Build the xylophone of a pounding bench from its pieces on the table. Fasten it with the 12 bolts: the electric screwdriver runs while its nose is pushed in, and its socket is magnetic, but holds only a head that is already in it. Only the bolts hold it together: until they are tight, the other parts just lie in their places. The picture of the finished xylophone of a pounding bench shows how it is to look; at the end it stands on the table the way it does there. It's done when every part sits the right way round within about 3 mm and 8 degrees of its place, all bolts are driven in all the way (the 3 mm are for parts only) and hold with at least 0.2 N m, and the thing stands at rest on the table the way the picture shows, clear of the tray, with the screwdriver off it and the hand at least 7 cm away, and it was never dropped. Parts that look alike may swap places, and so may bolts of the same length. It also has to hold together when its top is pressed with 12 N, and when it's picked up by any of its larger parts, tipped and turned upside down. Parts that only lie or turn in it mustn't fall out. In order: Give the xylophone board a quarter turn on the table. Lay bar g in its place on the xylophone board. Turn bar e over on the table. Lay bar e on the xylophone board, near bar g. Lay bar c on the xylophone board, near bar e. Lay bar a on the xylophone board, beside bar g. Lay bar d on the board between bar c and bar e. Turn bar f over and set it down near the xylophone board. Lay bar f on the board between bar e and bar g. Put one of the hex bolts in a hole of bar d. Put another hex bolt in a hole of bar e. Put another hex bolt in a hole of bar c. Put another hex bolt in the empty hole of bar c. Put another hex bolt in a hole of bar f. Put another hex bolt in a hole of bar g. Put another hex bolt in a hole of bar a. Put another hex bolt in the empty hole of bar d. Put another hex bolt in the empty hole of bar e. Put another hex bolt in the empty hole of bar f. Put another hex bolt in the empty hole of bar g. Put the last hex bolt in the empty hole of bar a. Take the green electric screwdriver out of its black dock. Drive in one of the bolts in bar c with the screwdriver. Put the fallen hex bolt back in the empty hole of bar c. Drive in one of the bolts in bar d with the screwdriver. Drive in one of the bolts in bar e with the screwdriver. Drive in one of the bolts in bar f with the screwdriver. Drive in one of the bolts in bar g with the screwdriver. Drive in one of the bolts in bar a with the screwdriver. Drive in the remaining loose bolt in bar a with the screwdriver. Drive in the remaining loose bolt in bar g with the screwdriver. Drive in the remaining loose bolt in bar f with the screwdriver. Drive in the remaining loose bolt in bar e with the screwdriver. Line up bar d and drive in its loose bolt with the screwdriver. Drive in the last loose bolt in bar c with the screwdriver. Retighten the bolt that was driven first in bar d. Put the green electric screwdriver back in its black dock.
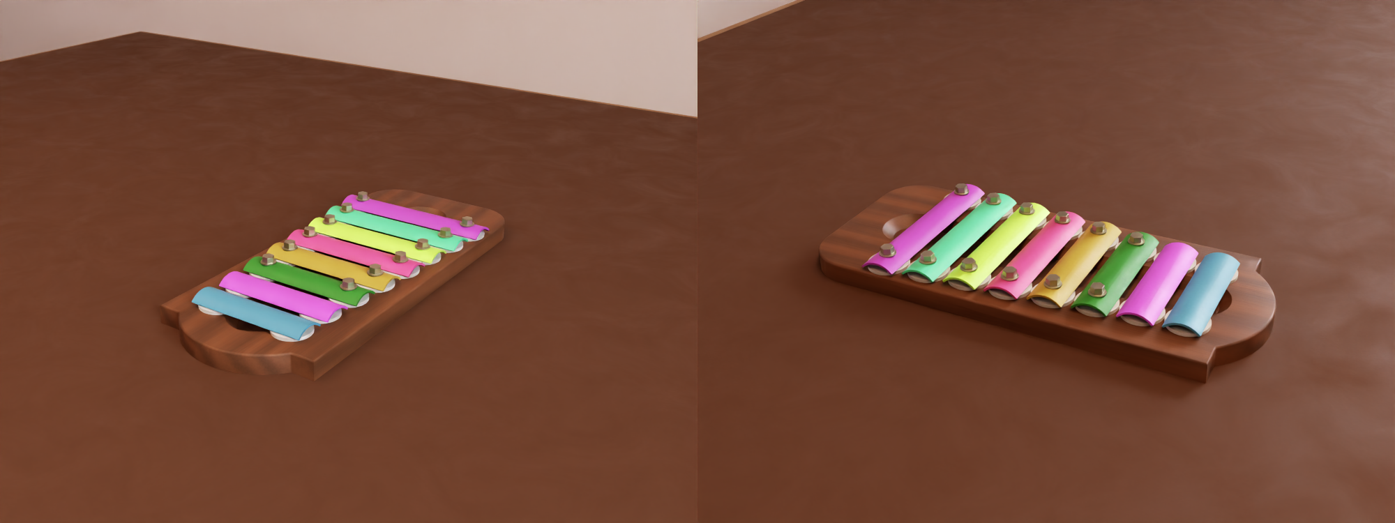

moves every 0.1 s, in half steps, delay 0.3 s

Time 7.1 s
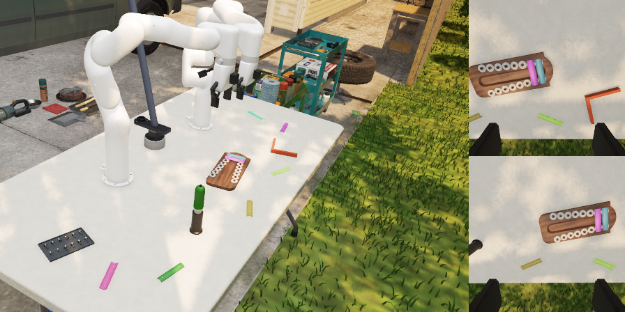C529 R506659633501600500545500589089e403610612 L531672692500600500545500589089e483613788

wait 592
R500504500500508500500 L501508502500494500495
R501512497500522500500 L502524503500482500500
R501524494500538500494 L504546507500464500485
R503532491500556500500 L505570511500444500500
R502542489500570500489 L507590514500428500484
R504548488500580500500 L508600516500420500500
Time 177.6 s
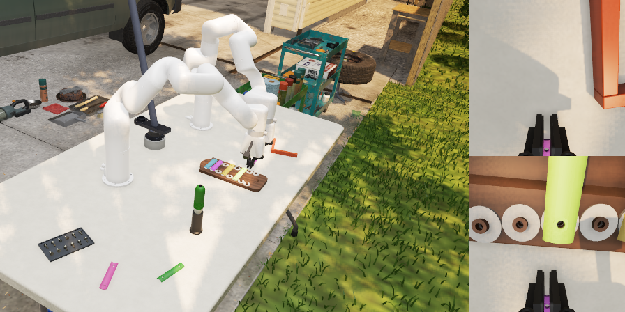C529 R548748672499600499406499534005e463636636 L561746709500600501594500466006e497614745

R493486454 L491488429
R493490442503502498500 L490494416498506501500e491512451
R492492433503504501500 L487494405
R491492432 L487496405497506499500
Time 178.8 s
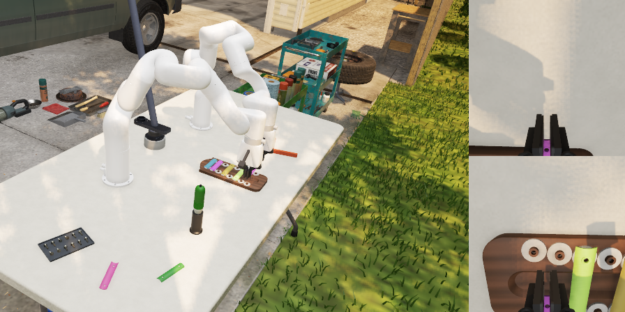C529 R543740636499600500408500540005e454624623 L558740672500600501592500461006e494619730

R501508490 L492508467
R504510502 L494512480
R504510509 L494508487
L495502489
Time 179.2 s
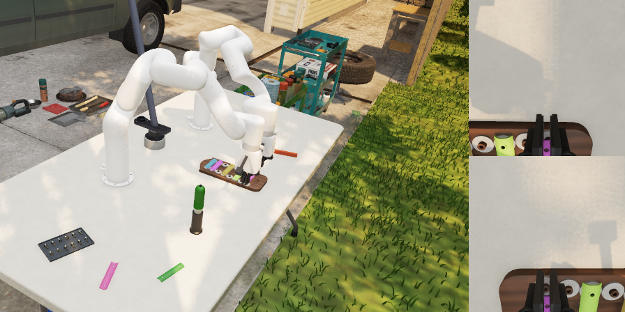C529 R541741625499600500409500542005e452623620 L557740661500600501591500459006e494623724

hold
hold
hold
hold
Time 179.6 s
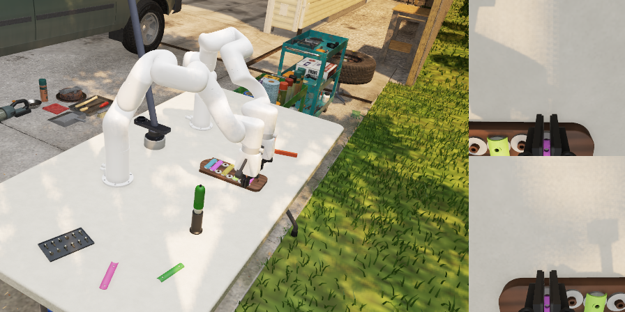C529 R541743624499600500409499542005e453624619 L557742659500600501591500459006e494625722

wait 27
L493498490
R502500511 L492500488
R502502511 L492502488
R502504511 L492504488
L492502488
hold
hold
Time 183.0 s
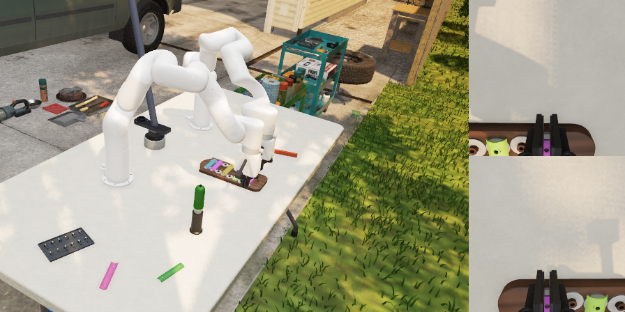C529 R541743624499600500409500542005e454624619 L557743659500600501591500459006e494625722

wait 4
R504498509 L493498490
R503500508 L496498493
R502500503 L497498495
R501498502 L499500498
R499498498 L500500500
R498498497 L502498503
R497492495500500500503 L502492506
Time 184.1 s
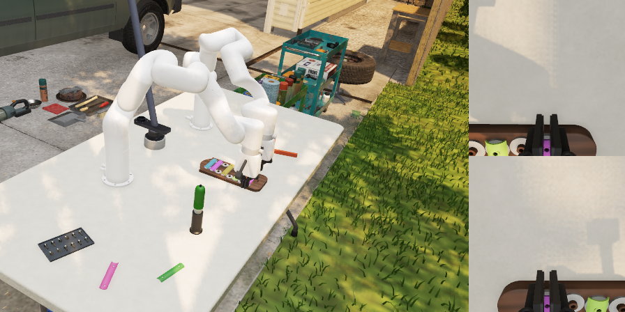C529 R541744623500600500409500541005e454624619 L557744659500600500591500459006e494625721

R498482494 L503482508
R499474491500502500511 L503474505500500500510
R498474489 L504474507
R494478487500500500517 L505478511500500500523
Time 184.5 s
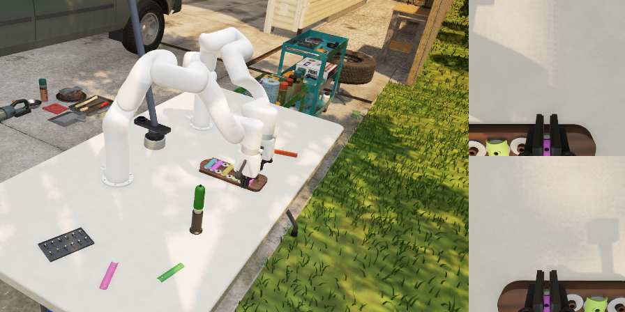C529 R540743623500600500409500541005e453624619 L557743660500600500591500459006e495625722

R491478487 L506478516
R493474486500500500519 L507474514500500500520
R496476486 L507478514
R495482489500500500510 L504482509501500502510
